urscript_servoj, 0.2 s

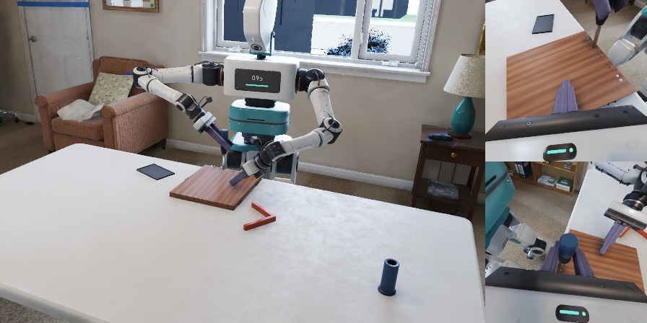R joints 86 70 -103 132 -70 38 -45, 321 -81 132, 1 75 -66, 100 0 1, 32. L joints 60 20 -67 66 -75 77 -80, 472 -21 37, -29 -66 -69, -91 41 0, 0. Torso joints 315. Base. Camera 2027 330 767, -91 -19 -37, -21 98 3
servoj([1.4994, 1.2301, -1.7930, 2.3118, -1.2188, 0.6655, -0.7927]) # right
rq_move(192) # right
servoj([1.0400, 0.3536, -1.1750, 1.1535, -1.3044, 1.3383, -1.3994]) # left
rq_move(255) # left
set_torso([0.315])
set_base([0.000, 0.000, 0.0000])

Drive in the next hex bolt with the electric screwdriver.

servoj([1.4929, 1.2278, -1.8027, 2.3098, -1.2372, 0.6578, -0.7788]) # right
rq_move(222) # right
servoj([1.0399, 0.3503, -1.1783, 1.1473, -1.3083, 1.3388, -1.3995]) # left
set_base([0.000, 0.000, 0.0003])
